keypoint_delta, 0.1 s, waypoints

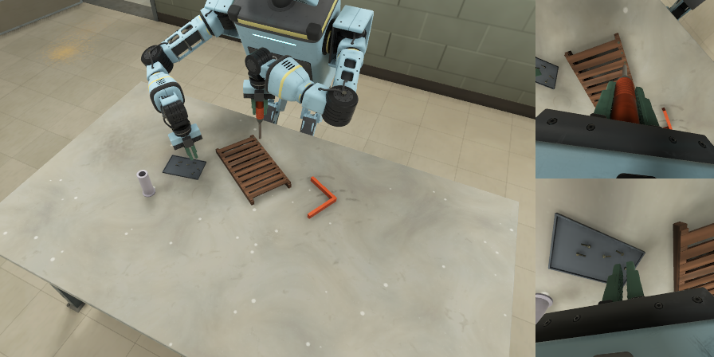R -289 1063 1017, 16 98 -7, 90 -12 43, 8. L -29 907 1097, 0 100 0, 100 0 -2, 30. Base. Camera 1118, 0 76 65, 100 0 0

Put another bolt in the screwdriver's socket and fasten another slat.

R487499497488500496484503518 L501499500471500501529500499 B500500500
